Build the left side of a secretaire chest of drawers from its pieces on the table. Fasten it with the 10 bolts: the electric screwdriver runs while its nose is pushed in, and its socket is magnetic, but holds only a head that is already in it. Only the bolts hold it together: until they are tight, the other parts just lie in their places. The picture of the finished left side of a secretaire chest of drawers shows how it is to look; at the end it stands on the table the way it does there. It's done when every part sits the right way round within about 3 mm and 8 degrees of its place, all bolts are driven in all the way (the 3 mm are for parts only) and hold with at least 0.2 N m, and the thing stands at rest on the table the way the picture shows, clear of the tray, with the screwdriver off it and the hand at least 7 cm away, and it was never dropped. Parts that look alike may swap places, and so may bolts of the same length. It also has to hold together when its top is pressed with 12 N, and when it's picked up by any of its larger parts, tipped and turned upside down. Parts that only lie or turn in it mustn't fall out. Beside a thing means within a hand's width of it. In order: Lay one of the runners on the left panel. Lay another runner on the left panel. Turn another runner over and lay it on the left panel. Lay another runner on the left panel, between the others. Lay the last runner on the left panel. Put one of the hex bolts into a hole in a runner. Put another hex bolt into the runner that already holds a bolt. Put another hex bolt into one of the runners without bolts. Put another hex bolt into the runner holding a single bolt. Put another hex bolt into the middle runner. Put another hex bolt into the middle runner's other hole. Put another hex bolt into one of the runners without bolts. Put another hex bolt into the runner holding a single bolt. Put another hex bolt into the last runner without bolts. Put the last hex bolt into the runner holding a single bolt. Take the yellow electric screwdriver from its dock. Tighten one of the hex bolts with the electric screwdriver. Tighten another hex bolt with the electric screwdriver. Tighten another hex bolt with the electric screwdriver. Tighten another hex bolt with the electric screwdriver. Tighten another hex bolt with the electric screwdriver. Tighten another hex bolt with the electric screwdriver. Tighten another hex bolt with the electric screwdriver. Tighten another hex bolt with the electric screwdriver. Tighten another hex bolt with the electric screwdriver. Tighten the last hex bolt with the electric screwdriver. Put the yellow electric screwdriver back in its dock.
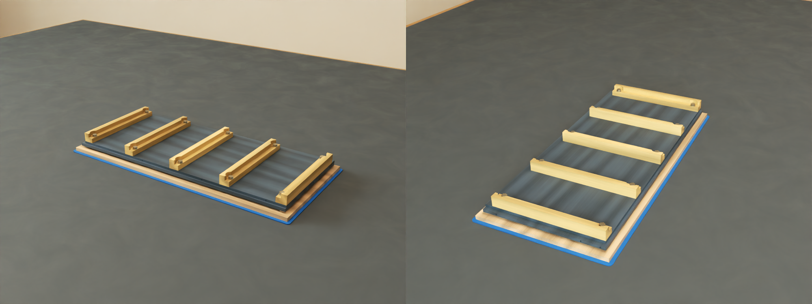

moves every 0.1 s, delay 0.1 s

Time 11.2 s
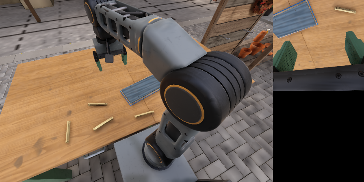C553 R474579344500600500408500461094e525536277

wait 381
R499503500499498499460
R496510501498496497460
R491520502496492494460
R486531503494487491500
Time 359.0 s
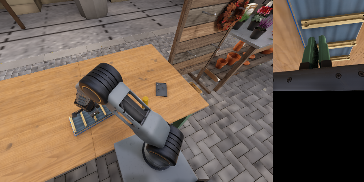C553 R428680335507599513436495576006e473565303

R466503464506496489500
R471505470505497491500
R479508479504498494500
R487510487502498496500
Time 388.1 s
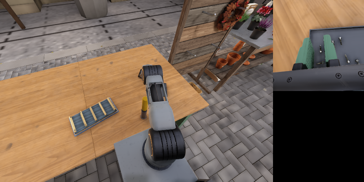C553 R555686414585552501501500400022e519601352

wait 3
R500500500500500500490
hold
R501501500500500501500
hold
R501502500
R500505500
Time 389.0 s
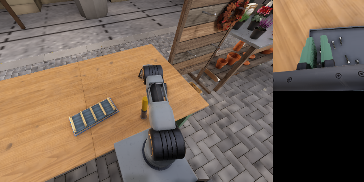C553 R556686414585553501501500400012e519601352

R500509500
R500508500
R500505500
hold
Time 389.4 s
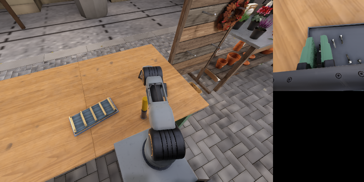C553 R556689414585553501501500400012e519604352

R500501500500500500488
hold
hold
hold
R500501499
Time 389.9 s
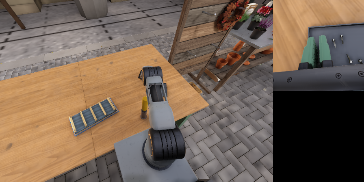C553 R556689414585553501501500400007e519604353

hold
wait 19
R499497499
R497492498501501501500
R489486495504505501500
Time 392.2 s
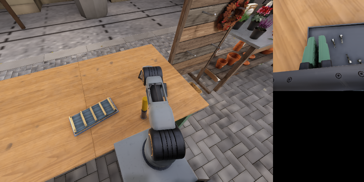C553 R556689413585553501501500400006e519603352

R479484490507509501500
R467486485511514502500
R459490480515518503500
R454492477516521504500
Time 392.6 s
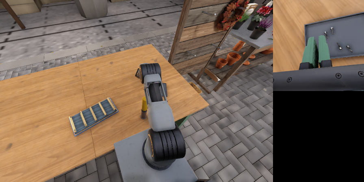C553 R547683409583555496489510401006e515597351

R452493476517522504500
R449494477517522504500
R448496477517522503500
R448496478517522504500
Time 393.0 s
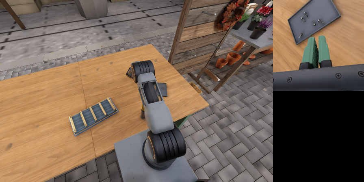C553 R527680400577562486459532415006e506591347

R448497477517522504500
R448497478517522504500
R448499479517522504500
R449499480517522504500
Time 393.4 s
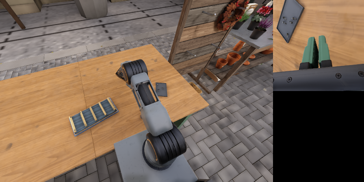C553 R505678390569570480434548442006e497587342

R449498480518522504500
R449498479518523504500
R449498478518522504500
R448499479517522504500
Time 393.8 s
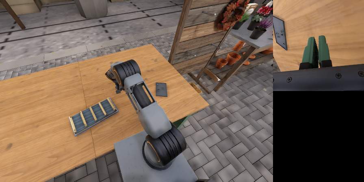C553 R483678381558579479419555480006e489584336

R447499479517522504500
R448500480517522504500
R449501479518522504500
R450502479518522504500
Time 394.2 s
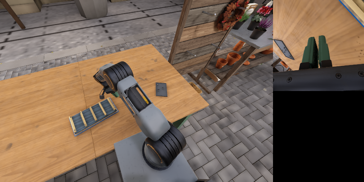C553 R462677372548586483416550520006e481582330

R450502480518521504500
R449502481518521504500
R449502480517521504500
R449502480517521505500
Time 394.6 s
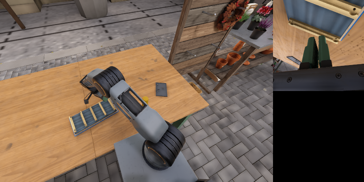C553 R440678363539592494426536557006e472583322

R449504480517522504500
R452505482517520504500
R458507484515518503500
R468509488511514503500
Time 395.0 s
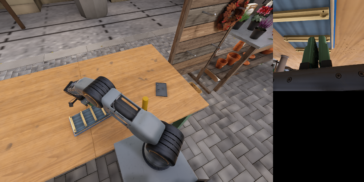C553 R419680355534594506447514584006e464589314

R480511492508509502500
R490511496504505501500
R496510498
R499507501
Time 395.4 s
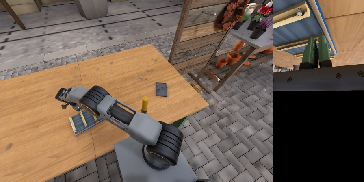C553 R409684351533594512460502592006e459598310

hold
R501501501
R501500500
hold
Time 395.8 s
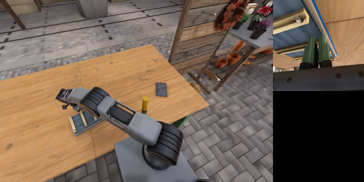C553 R408686351533594512460502592006e459599311

hold
hold
hold
R500500500
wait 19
R500501500
R499503500
hold
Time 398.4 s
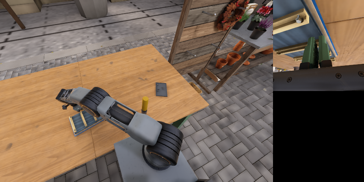C553 R409686351533594512460502592006e459599311

hold
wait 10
R500501500
R500502500
R500503500
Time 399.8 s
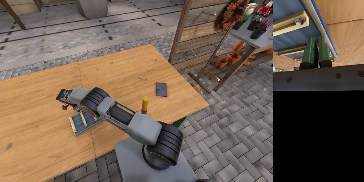C553 R408687351533594512460502592006e458600311

R500503500
hold
hold
hold
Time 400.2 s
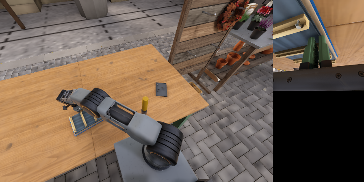C553 R408688351533594512460502592006e458601311

hold
hold
hold
hold
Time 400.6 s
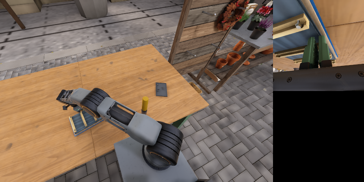C553 R408688351533594512460502592006e458601311

hold
hold
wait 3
R500500500501500500514
R500500500501500500506
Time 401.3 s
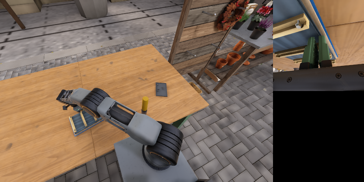C553 R408688351533594512460502592006e458601311

hold
hold
hold
hold
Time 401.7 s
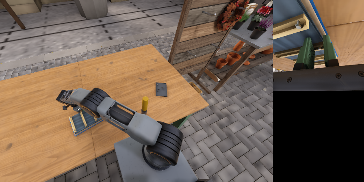C553 R408688351533594513460501592017e458601310

hold
hold
hold
hold
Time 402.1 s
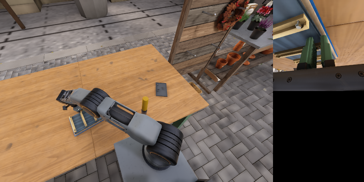C553 R408688351533594513460501592012e458601310

hold
hold
hold
hold
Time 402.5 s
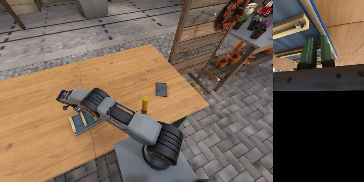C553 R408688351533594513460501592012e458601310

hold
hold
hold
hold
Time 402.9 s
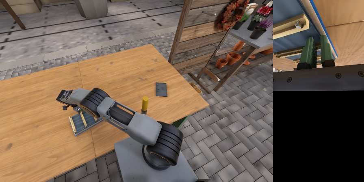C553 R408688351533594513460501592012e458601310

hold
hold
hold
hold
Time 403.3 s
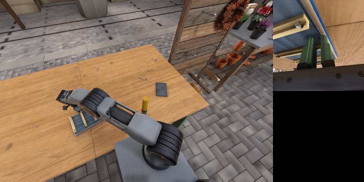C553 R408688351533594513460501592012e458601310

hold
hold
hold
hold
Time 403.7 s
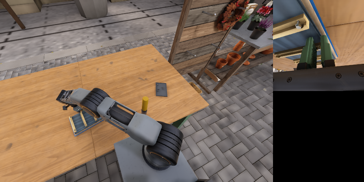C553 R408688351533594513460501592012e458601310

hold
hold
hold
hold
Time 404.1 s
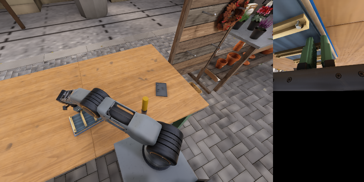C553 R408688351533594513460501592012e458601310

hold
hold
hold
hold
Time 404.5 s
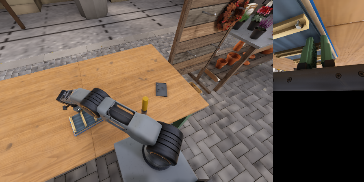C553 R408688351533594513460501592012e458601310

hold
hold
hold
hold
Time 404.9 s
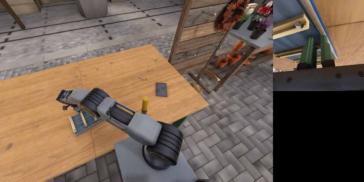C553 R408688351533594513460501592012e458601310

hold
hold
hold
hold
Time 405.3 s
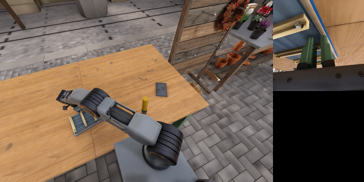C553 R408688351533594513460501592012e458601310

hold
hold
hold
hold
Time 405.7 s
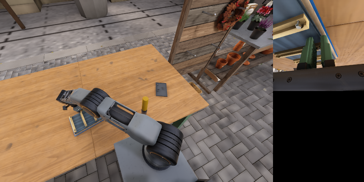C553 R408688351533594513460501592012e458601310

hold
hold
hold
hold
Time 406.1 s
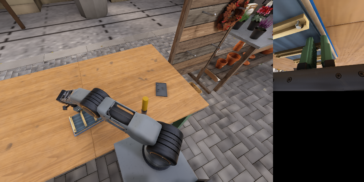C553 R408688351533594513460501592012e458601310

hold
hold
hold
hold
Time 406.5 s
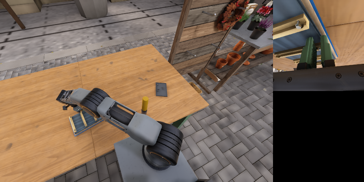C553 R408688351533594513460501592012e458601310

hold
hold
hold
hold
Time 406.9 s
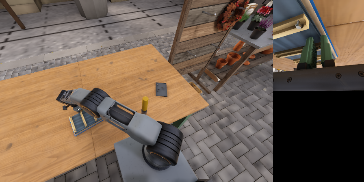C553 R408688351533594513460501592012e458601310

hold
hold
hold
hold
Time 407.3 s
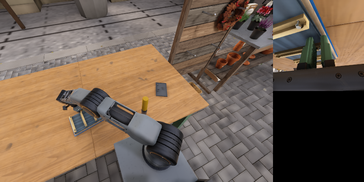C553 R408688351533594513460501592012e458601310

hold
hold
hold
hold
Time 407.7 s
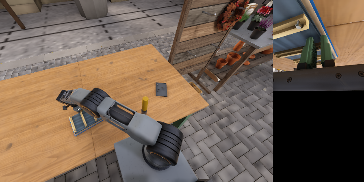C553 R408688351533594513460501592012e458601310

hold
hold
hold
hold
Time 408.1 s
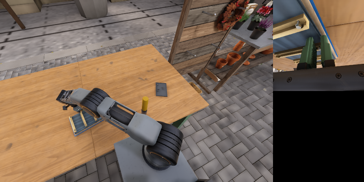C553 R408688351533594513460501592012e458601310

hold
hold
hold
hold
